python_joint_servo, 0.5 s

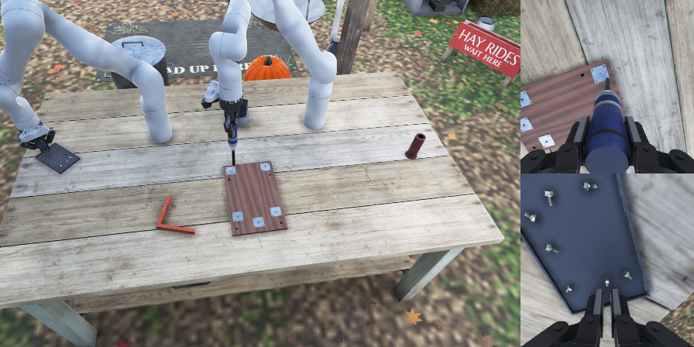R joints -56 41 31 111 -24 32 131, 117 -766 802, -12 -7 -99, 50 -86 0, 7. L joints 107 41 80 98 -41 77 -92, 280 -47 981, 1 1 -100, -96 30 -1, 34. Camera 1171 -114 1844, -61 12 -78, 15 99 3
right.servo_j([-0.980, 0.719, 0.539, 1.937, -0.415, 0.552, 2.278])
right.gripper.move(0.007)
left.servo_j([1.861, 0.710, 1.389, 1.702, -0.709, 1.345, -1.614])
left.gripper.move(0.034)

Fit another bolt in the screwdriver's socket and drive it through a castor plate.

right.servo_j([-0.997, 0.736, 0.516, 1.944, -0.424, 0.521, 2.293])
right.gripper.move(0.008)
left.servo_j([1.861, 0.715, 1.383, 1.715, -0.716, 1.331, -1.609])
left.gripper.move(0.000)
